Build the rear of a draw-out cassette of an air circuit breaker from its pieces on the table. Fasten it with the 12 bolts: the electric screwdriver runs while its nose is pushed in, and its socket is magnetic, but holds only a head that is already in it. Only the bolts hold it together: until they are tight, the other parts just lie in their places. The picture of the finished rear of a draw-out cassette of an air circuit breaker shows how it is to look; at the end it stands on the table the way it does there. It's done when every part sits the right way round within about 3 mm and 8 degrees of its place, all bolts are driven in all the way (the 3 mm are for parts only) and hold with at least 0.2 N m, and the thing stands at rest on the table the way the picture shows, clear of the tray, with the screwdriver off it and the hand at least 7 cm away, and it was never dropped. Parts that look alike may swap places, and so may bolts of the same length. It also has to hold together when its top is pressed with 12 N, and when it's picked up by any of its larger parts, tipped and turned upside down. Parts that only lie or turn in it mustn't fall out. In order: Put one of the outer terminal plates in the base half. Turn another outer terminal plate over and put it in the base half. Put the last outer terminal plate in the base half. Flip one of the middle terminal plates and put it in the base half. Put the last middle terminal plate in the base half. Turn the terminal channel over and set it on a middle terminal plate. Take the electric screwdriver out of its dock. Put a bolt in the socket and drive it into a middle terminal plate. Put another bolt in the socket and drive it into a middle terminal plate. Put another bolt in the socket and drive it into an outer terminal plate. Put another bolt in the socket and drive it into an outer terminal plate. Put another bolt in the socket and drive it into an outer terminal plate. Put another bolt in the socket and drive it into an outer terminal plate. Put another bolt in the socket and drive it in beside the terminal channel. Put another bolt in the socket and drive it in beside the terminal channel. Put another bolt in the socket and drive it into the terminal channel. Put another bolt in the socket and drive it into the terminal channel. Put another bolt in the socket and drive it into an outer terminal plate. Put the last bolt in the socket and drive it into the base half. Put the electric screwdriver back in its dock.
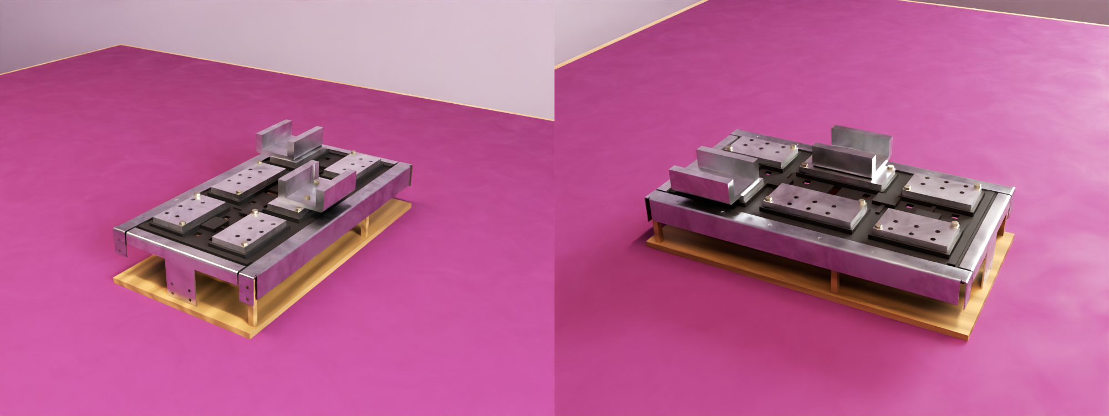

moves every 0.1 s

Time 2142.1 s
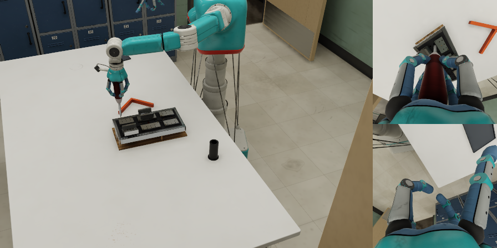C538 R447744847500600500438500579013t500487611i594500610m500513611r408500612e483687911 L427748629498600499447499585026t500520622i519500622m500481622r482500622e500689641

Lt501471481m503538469
L500497500t501471481m503538469
L499498500t501471481m503538469
L499500500t501471481m503538469
L499503501t501471481m503538469
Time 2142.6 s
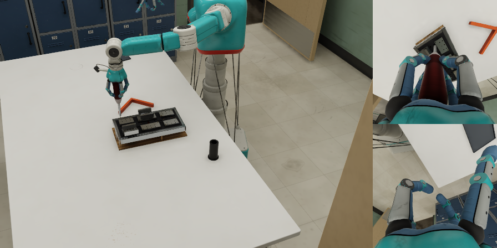C538 R447744847500600500438500579013t500487611i594500610m500513611r408500612e483687911 L427749629498600499447499585026t500520622i519500622m500481622r482500622e499689641

L500507501t501471481m503538469
L500509500t501471481m503538469
L500509499500500501500t501471481m503538469
L500507500t501471481m503538469
L500504501t501471481m503538469
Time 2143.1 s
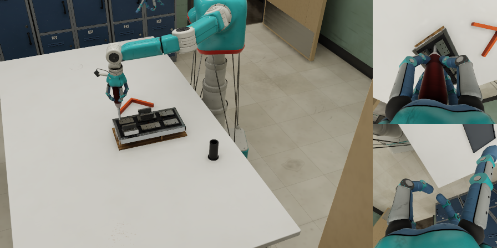C538 R447744847500600500438500579013t500487611i594500610m500513611r408500612e483687911 L426755629497600499447499585026t500520622i519500622m500481622r482500622e499691641

L500502500t501471481m503538469
Lt501471481m503538469
Lt501471481m503538469
Lt501471481m503538469
Lt501471481m503538469
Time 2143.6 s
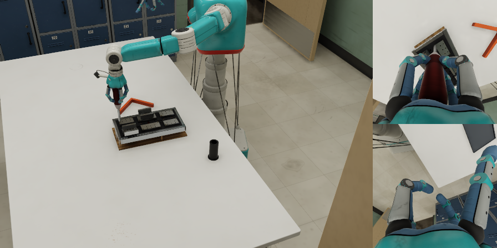C538 R447744847500600500438500579013t500487611i594500610m500513611r408500612e483687911 L426756629497600499447499585026t500520622i519500622m500481622r482500622e498692642

Lt501471481m503538469
Lt501471481m503538469
Lt501471481m503538469
Lt501471481m503538469
Lt501471481m503538469
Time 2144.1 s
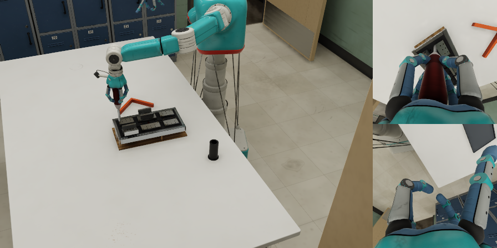C538 R447744847500600500438500579013t500487611i594500610m500513611r408500612e483687911 L426756629497600499447499585026t500520622i519500622m500481622r482500622e498692642

Lt501471481m503538469
Lt501471481m503538469
Lt501471481m503538469
Lm503538468
Lm503538468
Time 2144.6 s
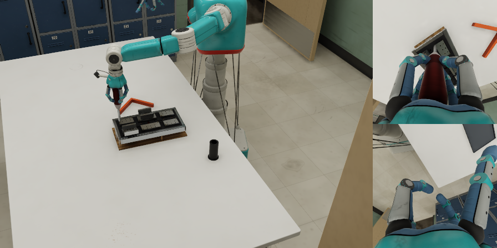C538 R447744847500600500438500579013t500487611i594500610m500513611r408500612e483687911 L426756629497600499447499585026t500520622i519500622m500481622r482500622e498692642

Lt501471481m503538469
Lt501471481m503538469
Lm503538468
Lm503538468
Lm503538468
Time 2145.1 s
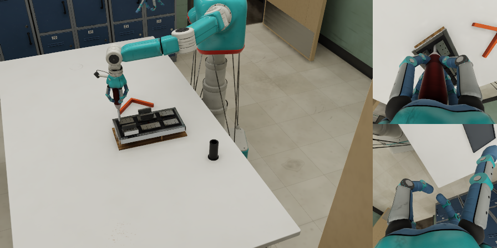C538 R447744847500600500438500579013t500487611i594500610m500513611r408500612e483687911 L426756629497600499447499585026t500520622i519500622m500481622r482500622e498692642

Lt501471481m503538469
Lt501471481m503538469
Li461500466m503538468
Lm503538468
Lt501471481m503538469
Lt501471481m503538469
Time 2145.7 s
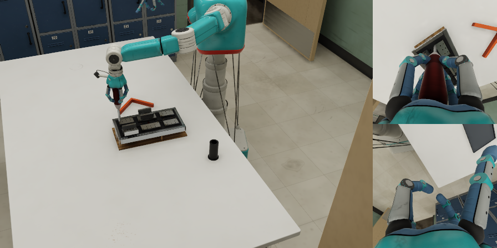C538 R447744847500600500438500579013t500487611i594500610m500513611r408500612e483687911 L426756629497600499447499585026t500520622i519500622m500481622r482500622e498692642

Lt501471481m503538469
Lt501471481m503538469
Lt501471481m503538469
Lt501471481m503538469
Lt501471481m503539469
Lt501471481m503539469
Lt501471481m503539469
Lm503539468
Lm503539468
Lt501471481m503539469
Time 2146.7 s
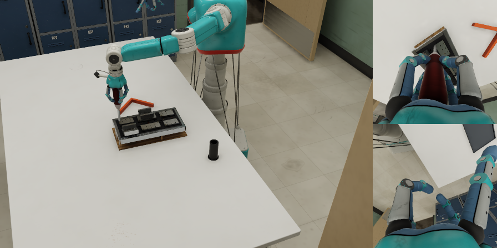C538 R447744847500600500438500579013t500487611i594500610m500513611r408500612e483687911 L426756629497600499447499585026t500520622i519500622m500481622r482500622e498692642

Lt501471481m503538469
Lm503539468
Lm503539468
Lt501471481m503539469
Lt501471481m503539469
Lm503539468
Lm503539468
Lm503539468
Lt501471481m503539469r534500475
Lt501471481m503539469
Lm503539468
Lm503539468
Lm503539468
Lm503539468
Lm503539468
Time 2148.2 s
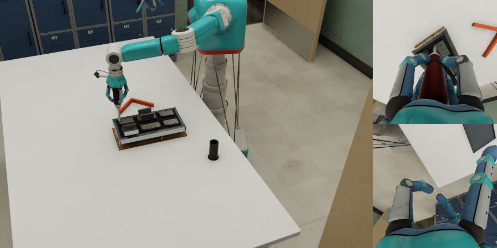C538 R447744847500600500438500579013t500487611i594500610m500513611r408500612e483687911 L426756629497600499447499585026t500520622i519500622m500481622r482500622e498692642

Lm503539468
Lm503539468
Lm503539468
Lt501471481m503539468
Lt501471481m503539468
Lt501471481m503539468
Lt501471481m503539468
Lt501471481m503539468
Lt501471481m503539468
Lt501471481m503539468
Lt501471481m503539468
Lt501471481m503539468
Lt501471481m503539468
Lt501471481m503539468
Lt501471481m503539468
Lt501471481m503539468
Lt501471481m503539468
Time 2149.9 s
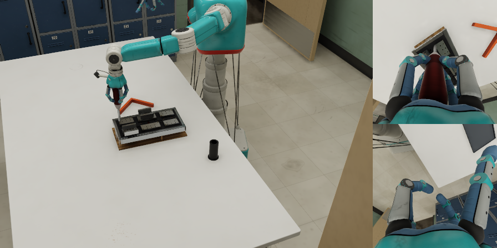C538 R447744847500600500438500579013t500487611i594500610m500513611r408500612e483687911 L426756629497600499447499585026t500520622i519500622m500481622r482500622e498692642

Lt501471481m503539468
L501497501t501471481m503539468
L502498501t501471481m503539468
L502498501t501471481m503539468
L502499501t501471481m503539468
L502500501t501471481m503539468
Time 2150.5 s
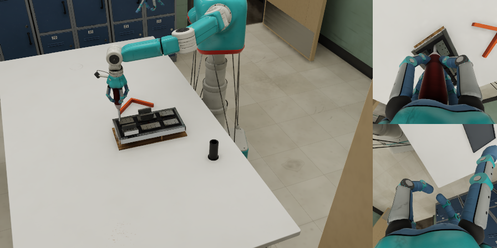C538 R447744847500600500438500579013t500487611i594500610m500513611r408500612e483687911 L426756629497600499447499585026t500520622i519500622m500481622r482500622e498692641

L502500500t501471481m503539468
L502499500t501471481m503539468
L502499500t501471481m503539468
L501499501t501471481m503539468
L501501500t501471481m504539468
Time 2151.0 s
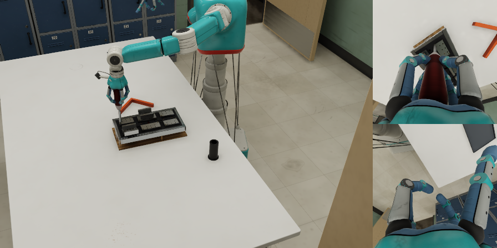C538 R447744847500600500438500579013t500487611i594500610m500513611r408500612e483687911 L426758629497600499447499585026t500520622i519500622m500481622r482500622e499692641

L500502500t501471481m504539468
L501498500t501471481m504539468
L501497500t501471481m504539468
Lt501471481m504539468
Lt501471481m504539468
Lt501471481m504539468
Lt501471481m504539468
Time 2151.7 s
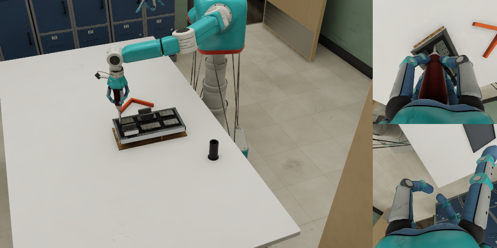C538 R447744847500600500438500579013t500487611i594500610m500513611r408500612e483687911 L426758629497600499447499585026t500520622i519500622m500481622r482500622e499692641

Lt501471481m504539468
Lt501471481m504539468
Lt501471481m504539468
Lt501471481m504539468
Lt501471481m504539468
Lt501471481m504539468
Lt501471481m504539468
Lt501471481m504539468
Lt501471481m504539468
Lt501471481m504539468
Lt501471481m504539468
Lt501471481m504539468
Lt501471481m504539468
Lt501471481m504539468
Lt501471481m504539468
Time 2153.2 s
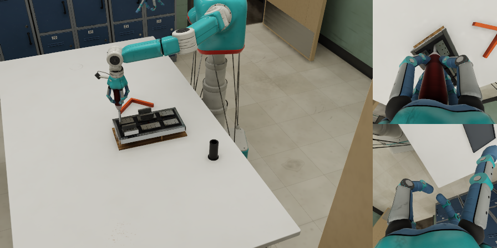C538 R447744847500600500438500579013t500487611i594500610m500513611r408500612e483687911 L426758629497600499447499585026t500520622i519500622m500481622r482500622e499692641

Lt501471481m504539468
Lt501471481m504539468
Lt501471481m504539468
Lt501471481m504539468
Lt501471481m504539468
Lt501471481m504539468
Lt501471481m504539468
Lt501471481m504539468
Lt501471481m504539468
Lt501471481m504539468
Lt501471481m504539468
Lt501471481m504539468
Lt501471481m504539468
Lt501471481m504539468
Lt501471481m504539468
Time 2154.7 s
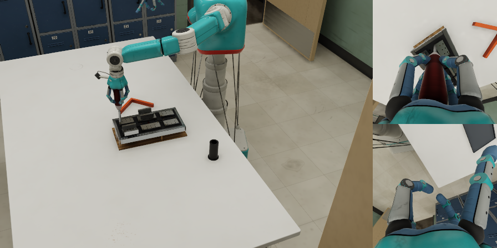C538 R447744847500600500438500579013t500487611i594500610m500513611r408500612e483687911 L426758629497600499447499585026t500520622i519500622m500481622r482500622e499692641

Lt501471481m504539467
Lt501471481m504539468
Lt501471481m504539468
Lt501471481m504539468
Lt501471481m504539467r534499475
Lt501471481m504539467r534499475
Lt501471481m504539467r534499475
Lt501471481m504539468
Lt501471481m504539468
Lt501471481m504539467r534499475
Lt501471481m504539467r534499475
Lt501471481m504539467
Lt501471481m504539467
Lt501471481m504539467
Lt501471481m504539467
Lt501471481m504539467
Lt501471481m504539467
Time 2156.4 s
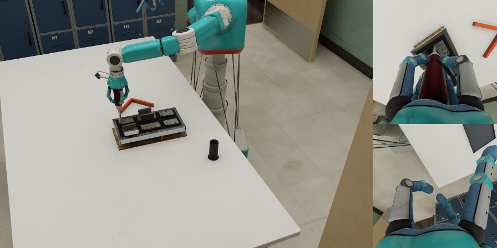C538 R447744847500600500438500579013t500487611i594500610m500513611r408500612e483687911 L426758629497600499447499585026t500520622i519500622m500481622r482500622e499692641

Lt501471481m504539467
Lt501471481m504539467
Lt501471481m504539467
Lt501471481m504539467
Lt501471481m504539467
Lt501471481m504539467
Lt501471481m504539467
Lt501471481m504539467
Lt501471481m504539467
Lt501471481m504539467r534499476
Lt501471481m504539467r534499476
Lt501471481m504539467r534499476
Lt501471481m504539467r534499475
Lt501471481m504539467r534499475
Lt501471481m504539467r534499475
Lt501471481m504539467r534499475
Lt501471481m504539467r534499476
Lt501471481m504539467r534499476
Lt501471481m504539467r534499476
L501499500t501471481m504539467r534499475
Lt501471481m504539467r534499475
L501500500t501471481m504539467r534499476
L501501500t501471481m504539467r534499476
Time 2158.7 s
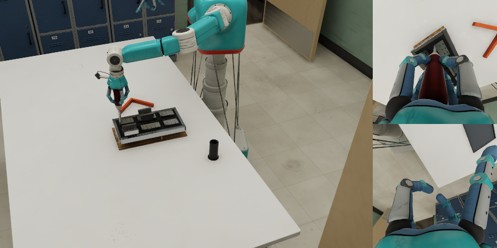C538 R447744847500600500438500579013t500487611i594500610m500513611r408500612e483687911 L426758629497600499447499585026t500520622i519500622m500481622r482500622e499693641

L501502500t501471481m504539467r534499476
L501503500500500499500t501471481i461499467m504539467r534499476
L501503500t501471481i461499467m504539467r534499475
L501497500500500500500t501471481m504539467r534499475
L501497500t501471481i461499468m504539467r534499476
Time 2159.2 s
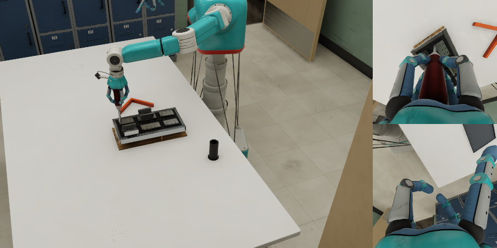C538 R447744847500600500438500579013t500487611i594500610m500513611r408500612e483687911 L426758629497600499447499585026t500520622i519500622m500481622r482500622e499693641

Lt501471481i461499467m504539467r534499475
Lt501471481m504539467r534499476
Lt501471481m504539467r534499476
Lt501471481m504539467r534499476
Lt501471481m504539467r534499476
Lt501471481m504539467r534499476
Lt501471481m504539467r534499476
Lt501471481i461499467m504539467r534499476
Lt501471481i461499467m504539467r534499476
Lt501471481i461499467m504539467r534499476
Lt501471481i461499467m504539467r534499476
Lt501471481i461499467m504539467r534499476
Lt501471481i461499467m504539467r534499476
Lt501471481i461499467m504539467r534499476
Lt501471481i461499467m504539467r534499476
Lt501471481i461499467m504539467r534499476
Lt501471481i461499467m504539467r534499476
Lt501471481i461499467m504539467r534499476
Lt501471481i461499467m504539467r534499475
Lt501471481i461499467m504539467r534499475
Lt501471481i461499467m504539467r534499476
Lt501471481i461499467m504539467r534499476
Lt501471481i461499467m504539467r534499476
Lt501471481i461499467m504539467r534499475
Lt501471481i461499467m504539467r534499475
Lt501471481i461499467m504539467r534499475
Lt501471481i461499467m504539467r534499476
Lt501471481i461499467m504539467r534499476
Lt501471481i461499467m504539467r534499475
Lt501471481i461499467m504539467r534499475
Lt501471481i461499467m504539467r534499475
Lt501471481i461499467m504539467r534499475
Lt501471481i461499467m504539467r534499475
Lt501471481i461499467m504539467r534499476
Lt501471481i461499467m504539467r534499476
Lt501471481i461499467m504539467r534499475
Lt501471481i461499467m504539467r534499475
Lt501471481i461499467m504539467r534499475
Lt501471481i461499467m504539467r534499476
Lt501471481i461499467m504539467r534499476
Lt501471481i461499467m504539467r534499475
Lt501471481i461499467m504539467r534499475
Lt501471481i461499467m504539467r534499475
Lt501471481i461499467m504539467r534499476
Lt501471481i461499467m504539467r534499476
Lt501471481i461499467m504539467r534499475
Lt501471481i461499467m504539467r534499475
Lt501471481i461499467m504539466r534499475
Lt501471481i461499467m504539466r534499475
Lt501471481i461499467m504539466r534499475
Lt501471481i461499467m504539467r534499476
Lt501471481i461499467m504539467r534499476
Lt501471481i461499467m504539466r534499475
Lt501471481i461499467m504539466r534499475
Lt501471481i461499467m504539466r534499475
Lt501471481i461499467m504539466r534499475
Lt501471481i461499467m504539466r534499475
Lt501471481i461499467m504539466r534499475
Lt501471481i461499467m504539466r534499475
Lt501471481i461499467m504539466r534499475
Lt501471481i461499467m504539466r534499475
Lt501471481i461499467m504539466r534499475
Lt501471481i461499467m504539466r534499475
Lt501471481i461499467m504539466r534499475
Lt501471481i461499467m504539466r534499475
Lt501471481i461499467m504539466r534499475
Lt501471481i461499467m504539466r534499475
Lt501471481i461499467m504539466r534499475
Lt501471481i461499467m504539466r534499475
Lt501471481i461499467m504539466r534499475
Lt501471481i461499467m504539466r534499475
Lt501471481i461499467m504539466r534499475
L501497501t501471481i461499467m504539466r534499475
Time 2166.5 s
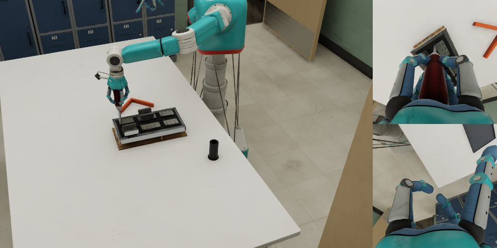C538 R447744847500600500438500579013t500487611i594500610m500513611r408500612e483687911 L426758629497600499447499585026t500520622i519500622m500481622r482500622e499693641

L501498501t501471481i461499467m504539466r534499475
L502499500t501471481i461499467m504539466r534499475
L502499500t501471481i461499467m504539466r534499475
L501499500t501471481i461499467m504539466r534499475
L501499500t501471481i461499467m504539466r534499475
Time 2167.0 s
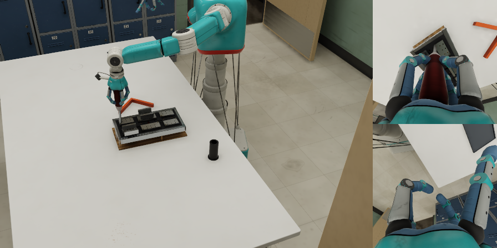C538 R447744847500600500438500579013t500487611i594500610m500513611r408500612e483687911 L427759629497600499447499585026t500520622i519500622m500481622r482500622e499693641

L501499500t501471481i461499467m504539466r534499475
L501499501t501471481i461499467m504539466r534499475
L501499501t501471481i461499467m504539466r534499475
L501499500t501471481i461499467m504539466r534499475
Lt501471481i461499468m504539467r534499475
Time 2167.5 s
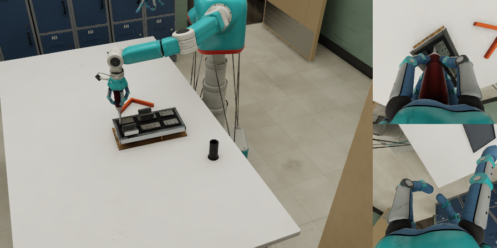C538 R447744847500600500438500579013t500487611i594500610m500513611r408500612e483687911 L427760629497600499447499585026t500520622i519500622m500481622r482500622e499693641

Lt501471481i461499467m504539467r534499475
Lt501472481i461499467m504539467r534499475
Lt501472481i461499467m504539467r534499475
Lt501471481i461499468m504539467r534499475
Lt501471481i461499468m504539467r534499475
Lt501471481i461499468m504539467r534499475
L501500500t501472481i461499467m504539467r534499475
L501502500t501472481i461499468m504539467r534499475
L501504500t501471481i461499468m504539467r534499475
L501504500t501471481i461499468m504539467r534499475
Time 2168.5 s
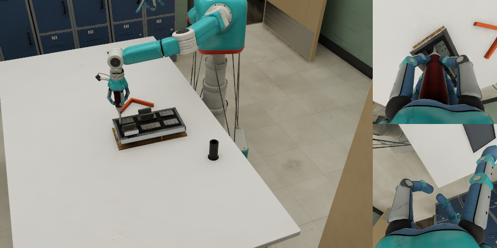C538 R447744848500600500438500579013t500487611i594500610m500513611r408500612e483687911 L427760629497600499447499585026t500520622i519500622m500481622r482500622e499694641

L501503500500500499500t501472481i461499468m504539467r534499475
L501503500t501472481i461499468m504539467r534499475
Lt501472481i461499469m504539467r534499475
Lt501472481i461499468m504539467r534499475
Lt501472481i461499468m504539467r534499475
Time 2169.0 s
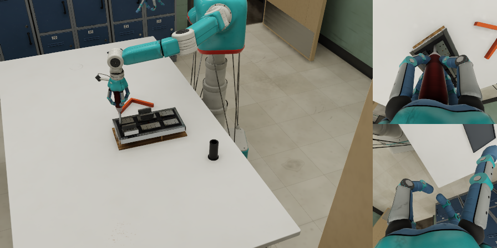C538 R447744848500600500438500579013t500487611i594500610m500513611r408500612e483687911 L427760629497600499447499585026t500520622i519500622m500481622r482500622e498694641

L501503500t501472481i461499468m504539467r534499475
L501505500t501472481i461499468m504539467r534499475
L501505500t501472481i461499468m504539467r534499475
L501505500t501472482i461499469m504539468r534499476
Lt501472481i461499468m504539467r534499475
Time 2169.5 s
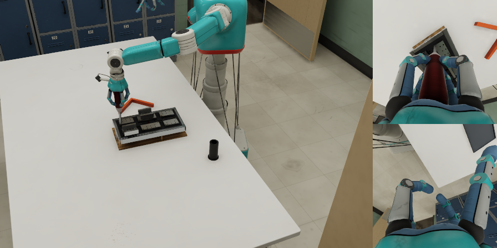C538 R447744848500600500438500579013t500487611i594500610m500513611r408500612e483687911 L427761629497600499447499585025t500520622i519500622m500481622r482500622e498694641

L501506500t501472481i461499468m504539467r534499475
Lt501472481i461499468m504539467r534499475
Lt501472481i462499469m504539467r534499475
Lt501472482i461499469m504539468r534499476
L501506500t501472482i461499469m504539468r534499476
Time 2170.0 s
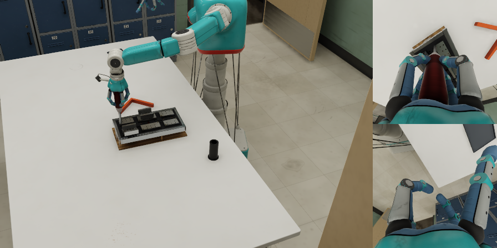C538 R447744848500600500438500579013t500487611i594500610m500513611r408500612e483687911 L426761629497600499447499585025t500520622i519500622m500481622r482500622e498694641

Lt501472481i461499468m504539467r534499475
Lt501472481i461499468m504539467r534499475
L502506500t501472482i461499469m504539468r534499476
L502507500t501472482i461499469m504539468r534499476
Lt501472481i462499469m504539468r534499476
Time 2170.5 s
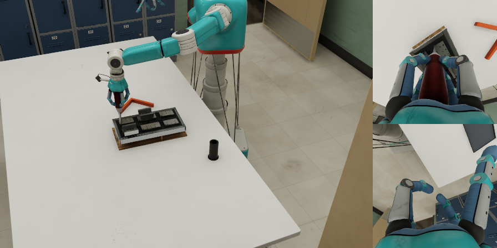C538 R447744848500600500438500579013t500487611i594500610m500513611r408500612e483687911 L427761629497600499447499585025t500520622i519500622m500481622r482500622e498694641

R500499499 Lt501472482i461499469m504539468r534499476
Lt501472482i461499469m504539468r534499476
Lt501472482i461499469m504539468r534499476
Lt501472482i461499469m504539468r534499476
Lt501472482i461499469m504539468r534499476
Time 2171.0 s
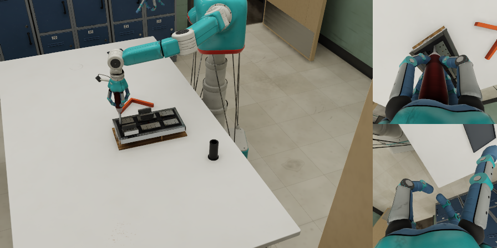C538 R447744848500600500438500579013t500487611i594500610m500513611r408500612e483687911 L427761629497600499447499585025t500520622i519500622m500481622r482500622e498694641

Lt501472482i461499469m504539468r534499476
L501507500t501472482i461499469m504539468r534499476
Lt501472482i461499469m504539468r534499476
Lt501472482i461499469m504539468r534499476
Lt501472482i461499469m504539468r534499476
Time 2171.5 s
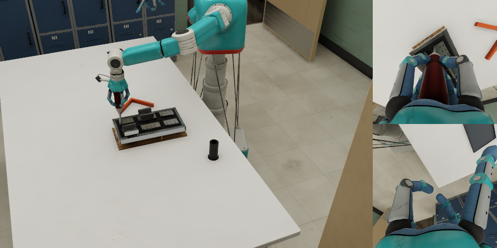C538 R447744848500600500438500579013t500487611i594500610m500513611r408500612e483687911 L426761629497600499447499585025t500520622i519500622m500481622r482500622e498694641

Lt501472482i461499469m504539468r534499476
Lt501472482i461499469m504539468r534499476
Lt501472482i461499469m504539468r534499476
Lt501472482i461499469m504539468r534499476
L502507499t501472482i461499469m504539468r534499476
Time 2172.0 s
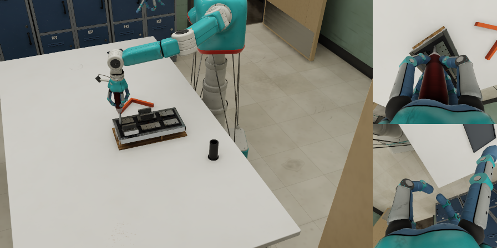C538 R447744848500600500438500579013t500487611i594500610m500513611r408500612e483687911 L426762629497600499447499585025t500520622i519500622m500481622r482500622e498694641

Lt501472482i461499469m504539468r534498476
Lt501472482i461499469m504539468r534498476
Lt501472482i461499469m504539468r534498476
Lt501472482i461499469m504539468r534498476
Lt501472482i461499469m504539468r534498476
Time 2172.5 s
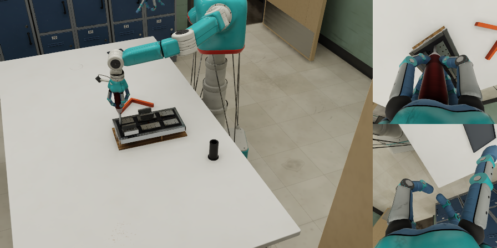C538 R447744848500600500438500579013t500487611i594500610m500513611r408500612e483687911 L426762629497600499447499585025t500520622i519500622m500481622r482500622e498694641

L501507500t501472482i461499469m504539468r534498476
Lt501472482i461499469m504539468r534498476
Lt501472482i461499469m504539468r534498476
Lt501472481i462499469m504539467r534498475
Lt501472481i462499469m504539468r534498476
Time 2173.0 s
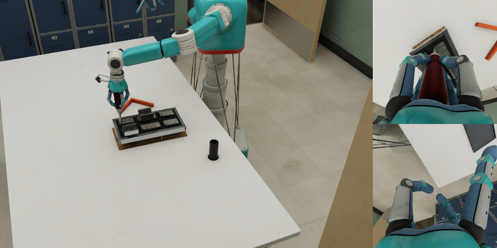C538 R447744848500600500438500579013t500487611i594500610m500513611r408500612e483687911 L426762629497600499447499585026t500520622i519500622m500481622r482500622e498695641

Lt501472481i462499469m504539468r534498476
Lt501472482i461499469m504539468r534498476
Lt501472482i461499469m504539468r534498476
Lt501472482i462499470m504539468r534498476
Lt501472482i462499470m504539468r534498476
Lt501472482i461499469m504539468r533498476
Lt501472482i461499469m504539468r533498476
Lt501472482i461499469m504539468r533498476
Lt501472482i462499470m504539468r533498476
Lt501472482i462499470m504539468r533498476
L502506500t501472482i461499469m504539468r533498476
L502505500t501472482i461499469m504539468r533498476
L502502500t501472482i462499469m504539468r533498476
L502499500t501472482i462499469m504539468r533498476
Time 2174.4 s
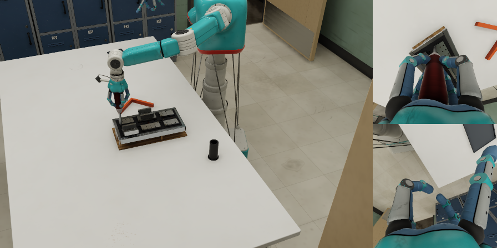C538 R447744848500600500438500579013t500487611i594500610m500513611r408500612e483687911 L426762629497600499447499585026t500520622i519500622m500481622r482500621e498694641

L502494500t501472482i461499469m504539468r533498476
L502488500t501472482i461499469m504539468r533498476
L501484500t501472482i460499467m504539468r533498476
L500479500t501472482i460499466m504539467r534498476
L501483501t501472482i460499466m504539467r533498476
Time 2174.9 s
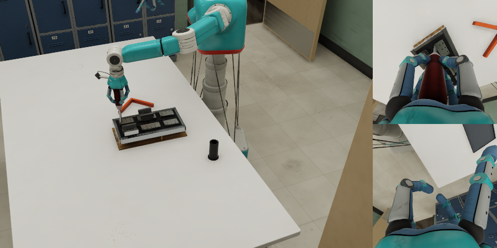C538 R447744847500600500438500579013t500487611i594500610m500513611r408500612e483687911 L427756629498600499447500585026t500520622i519500622m500481622r482500622e499692641

L501488500t501472482i460499466m504539467r533498476
L500492499t501472482i460499466m504539467r533498476
Lt501472482i460499466m504539467r533498476
L501497501t501472482i460499466m504539467r533498476
Lt501472482i460499466m504539467r533498476
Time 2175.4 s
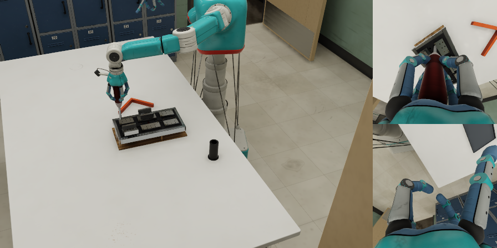C538 R447744847500600500438500579013t500487611i594500610m500513611r408500612e483687911 L427754629498600499447499585026t500520622i519500622m500481622r482500622e499691641

Lt501472482i460499466m504539467r533498476
Lt501472482i460499466m504539467r533498476
Lt501472482i460499466m504539467r533498476
Lt501472482i460499466m504539467r533498476
Lt501472482i460499466m504539467r533498476
Lt501472482i460499466m504539467r533498476
Lt501472482i460499466m504539467r533498476
Lt501472482i460499466m504539467r533498476
Lt501472482i460499466m504539467r533498476
Lt501472482i460499466m504539467r533498476
Lt501472482i460499466m504539467r533498476
Lt501472482i460499465m504539466r533498476
Lt501472482i460499465m504539466r533498476
Lt501472482i460499465m504539467r533498476
Lt501472482i460499465m504539467r533498476
Lt501472482i460499465m504539467r533498476
Lt501472482i460498465m504539466r533498476
Lt501472482i460498465m504539466r533498476
Lt501472482i460498465m504539467r533498476
Lt501472482i460498465m504539467r533498476
Lt501472482i460498465m504539467r533498476
Lt501472482i460498465m504539466r533498476
Lt501472482i460498465m504539466r533498476
Lt501472482i460498465m504539467r533498476
Lt501472482i460498465m504539467r533498476
Lt501472482i460498465m504539467r533498476
Lt501472482i460498465m504539466r533498476
Lt501472482i460498465m504539466r533498476
Lt501472482i460498465m504539467r533498476
Lt501472482i460498465m504539467r533498476
Lt501472482i460498465m504539466r533498476
Lt501472482i460498465m504539466r533498476
Lt501472482i460498465m504539467r533498476
Lt501472482i460498465m504539467r533498476
Lt501472482i460498465m504539466r533498476
Lt501472482i460498465m504539466r533498476
Lt501472482i460498465m504539466r533498476
Lt501472482i460498465m505539467r533498476
Lt501472482i460498465m505539467r533498476
Lt501472482i460498465m505539466r533498476
Lt501472482i460498465m504539466r533498476
Lt501472483i460498465m505539467r533498477
Lt501472482i460498465m505539467r533498476
Lt501472482i460498465m504539466r533498476
Lt501472482i460498465m504540466r533498477
Lt501472482i460498465m504539466r533498477
Lt501472482i460498465m505539467r533498477
Lt501472482i460498464m505539466r533498476
Lt501472482i460498465m504539466r533498477
Lt501472482i460498465m504539466r533498476
Lt501472482i460498465m505539467r533498477
Lt501472482i460498465m505539467r533498477
Lt501472482i460498464m505539466r533498476
Lt501472482i460498464m505539466r533498476
Lt501472482i460498465m505539467r533498477
Lt501472482i460498465m505539467r533498477
Lt501472482i460498465m505539467r533498477
Lt501472482i460498464m505539466r533498476
Lt501472482i460498464m505539466r533498476
Lt501472482i460498465m505539467r533498477
Lt501472482i460498465m505539467r533498477
Lt501472482i460498465m505539467r533498477
Lt501472482i460498464m505539466r533498476
Lt501472482i460498464m505539466r533498476
Lt501472482i460498465m505539467r533498477
Lt501472482i460498465m505539467r533498477
Lt501472483i460498465m505539467r533498477
Lt501472482i460498464m505539466r533498476
Lt501472482i460498464m505539466r533498476
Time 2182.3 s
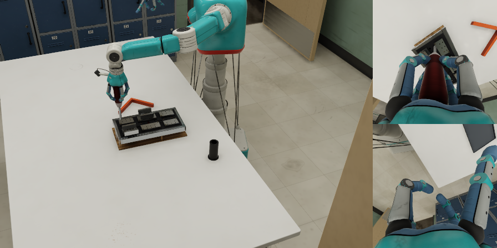C538 R447744847500600500438500579013t500487611i594500610m500513611r408500612e483687911 L427754629498600499447500585026t500520622i519500622m500481622r482500622e499691641

Lt501472482i460498465m505539466r533498477
Lt501472482i460498465m505539467r533498477
Lt501472482i460498465m505539467r533498477
Lt501472482i460498464m505539466r533498476
Lt501472482i460498464m505539466r533498477
Lt501472482i460498465m505539467r533498477
Lt501472482i460498465m505539467r533498477
Lt501472482i460498465m505539467r533498477
Lt501472482i460498464m505539466r533498477
Lt501472482i460498464m505539466r533498477
Lt501472482i460498465m505539467r533498477
Lt501472482i460498465m505539467r533498477
Lt501472482i460498465m505539467r533498477
Lt501472482i460498464m505539466r533498477
Lt501472482i460498464m505539466r533498477
Lt501472482i460498465m505539467r533498477
Lt501472482i460498465m505539467r533498477
Lt501472482i460498464m505539466r533498477
Lt501472482i460498464m505539466r533498477
Lt501472482i460498465m505539467r533498477
Lt501472482i460498465m505539467r533498477
Lt501472482i460498464m505539466r533498477
Lt501472482i460498464m505539466r533498477
Lt501472482i460498464m505539466r533498477
Lt501472482i460498465m505539467r533498477
Lt501472482i460498465m505539467r533498477
Lt501472482i460498464m505539466r533498477
Lt501472482i459498464m505539466r533498477
Lt501472482i460498464m505539466r533498477
Lt501472482i460498465m505539467r533498477
Lt501472482i460498465m505539467r533498477
Lt501472482i460498465m505539467r533498477
Lt501472482i460498464m505539466r533498477
Lt501472482i460498464m505539466r533498477
Lt501472482i460498465m505539467r533498477
Lt501472482i460498465m505539467r533498477
Lt501472482i460498464m505539466r533498477
Lt501472482i460498464m505539466r533498477
Lt501472482i460498464m505539466r533498477
Lt501472482i460498465m505539467r533498477
Lt501472482i460498465m505539467r533497477
Lt501472482i460498464m505539466r533497477
Lt501472482i460498464m505539466r533497477
Lt501472482i460498464m505539466r533497477
Lt501472482i460498465m505539467r533497477
Lt501472482i460498465m505539467r533497477
Lt501472482i460498464m505539466r532497477
Lt501472482i460498464m505539466r532497477
Lt501472482i460498464m505539466r532497477
Lt501472482i460498464m505539467r532497477
Lt501472482i460498464m505539467r532497477
Lt501472482i460498464m505539466r532497477
Lt501472482i460498464m505539466r532497477
Lt501472482i460498464m505539466r532497477
Lt501472482i460498464m505539467r532497477
Lt501472482i460498464m505539467r532497477
Lt501472482i460498464m505539466r532497477
Lt501472482i460498464m505539466r532497477
L502496502t501472482i460498464m505539466r532497477
L503496507t501472482i460498464m505539467r532497477
L505494515t501472482i460498464m505539467r532497477
L507493525t501472482i460498464m505539466r532497477
L510492534t501472482i460498464m505539466r532497477
